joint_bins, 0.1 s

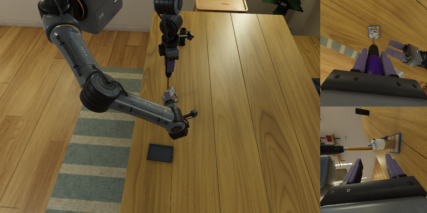R joints 77 41 -118 71 -37 74 -89, 437 -171 110, -46 83 -31, 38 -13 -92, 60. L joints 100 -4 -94 89 -85 10 38, 405 -94 248, 0 0 -100, 57 -82 0, 35. Torso joints 734. Base. Camera 617 -759 918, -21 54 -81, 93 36 0

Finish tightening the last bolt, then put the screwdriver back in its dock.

128 128 128 128 128 128 128 162 128 128 128 128 128 128 128 68 128 128 128 128
